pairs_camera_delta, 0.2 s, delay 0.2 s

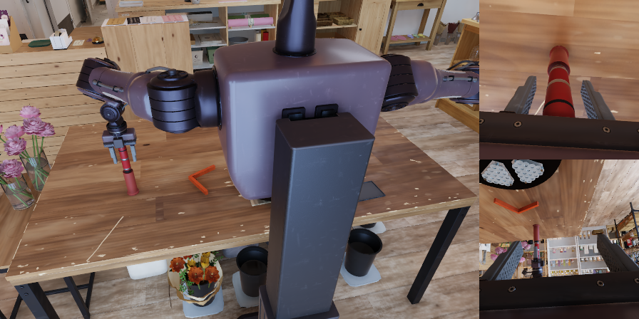R 213 -74 1148, -75 62 25, 20 56 -80, 100. L -437 -2 1258, 0 82 57, 98 -11 15, 60. Base. Camera 1644, -1 -82 -58

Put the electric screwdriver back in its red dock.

R: position x=+0 y=+0 z=+0 | L: position x=+0 y=-7 z=-4 rotation rx=-0.1 ry=+0.0 rz=+0.0 grip=+1 | base forward=+0 left=+0 turn_left=+0.0
